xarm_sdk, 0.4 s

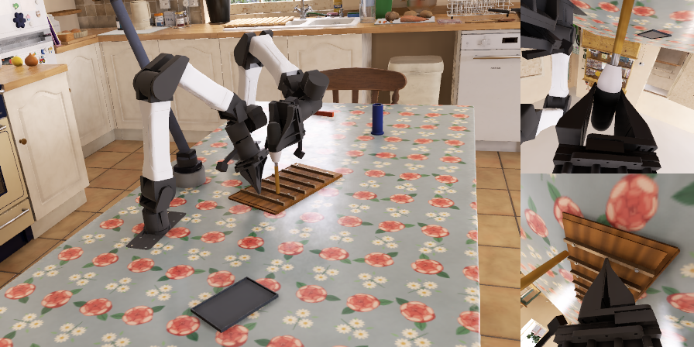R 260 -82 791, 40 -1 -92, -92 1 -40, 0. L 325 -112 932, -37 -91 -18, 93 -37 0, 36. Camera 767 -1321 1389, -34 86 -38, 94 34 -7
right.set_servo_cartesian([260.1, -82.1, 791.5, -156.5, -0.6, -90.8])
right.set_gripper_position(0)
left.set_servo_cartesian([324.6, -111.6, 932.3, -179.3, 79.5, 68.8])
left.set_gripper_position(410)

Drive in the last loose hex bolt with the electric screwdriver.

right.set_servo_cartesian([260.3, -82.1, 791.7, -156.5, -0.6, -90.8])
left.set_servo_cartesian([323.1, -114.8, 920.7, -179.3, 79.5, 68.8])
left.set_gripper_position(297)
